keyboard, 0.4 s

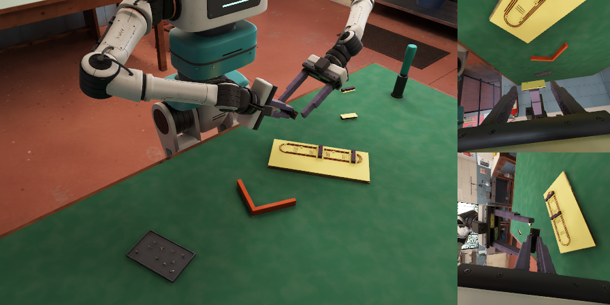R 178 659 1003, 67 51 54, -39 86 -32, 12. L 200 652 1021, -66 51 -55, 64 0 -77, 80. Base. Camera 854, 1 63 78, 100 -1 0

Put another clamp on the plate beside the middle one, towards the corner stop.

R> d4 f5 w2 e1 j3 x12 L> d48 r17 w39 i3 l4
